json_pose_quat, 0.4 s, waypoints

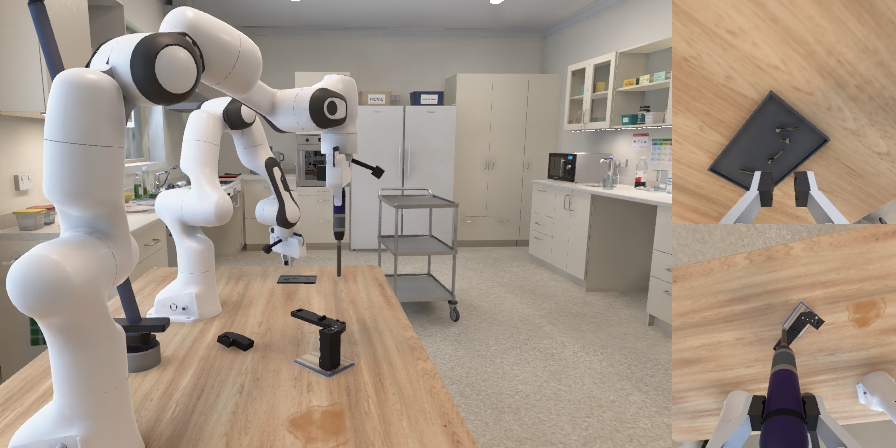R 487 41 392, 0 0 -100, -17 -98 0, 30. L 325 711 69, -1 -1 -100, -60 80 0, 17. Camera 425 -1117 524, 5 99 -16, 100 -5 0
{"right": {"position": [0.487, 0.041, 0.392], "rotation": [0.001, 0.996, -0.087, -0.002], "gripper": 0.030}, "left": {"position": [0.325, 0.711, 0.069], "rotation": [0.004, 0.314, -0.949, 0.003], "gripper": 0.017}}

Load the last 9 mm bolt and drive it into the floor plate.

{"right": {"position": [0.487, 0.040, 0.393], "rotation": [0.000, 0.996, -0.092, 0.002], "gripper": 0.000}, "left": {"position": [0.325, 0.712, 0.038], "rotation": [0.002, 0.314, -0.950, 0.001]}}
